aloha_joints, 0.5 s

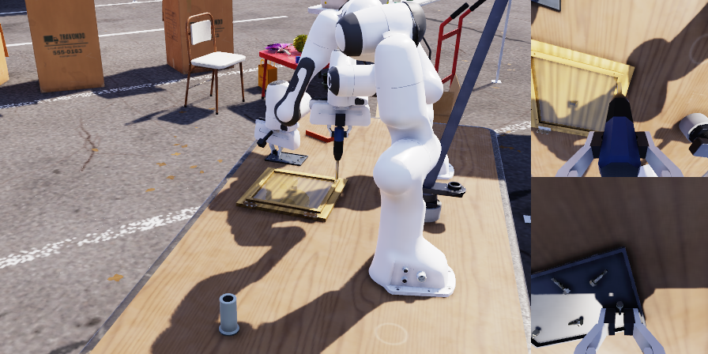R joints 16 32 -11 130 18 19 101, 582 -341 16, 1 0 -100, 93 -38 1, 9. L joints 17 13 47 128 -13 44 -8, 305 -122 202, 0 0 -100, -98 -17 0, 32. Camera 34 1705 901, 25 -87 -43, -96 -28 0
[0.295, 0.224, 0.813, 2.231, -0.234, 0.768, -0.134, 0.40, 0.280, 0.560, -0.197, 2.267, 0.314, 0.338, 1.767, 0.11]

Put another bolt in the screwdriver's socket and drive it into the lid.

[0.307, 0.249, 0.798, 2.235, -0.262, 0.747, -0.117, 0.00, 0.284, 0.563, -0.198, 2.262, 0.314, 0.341, 1.772, 0.00]
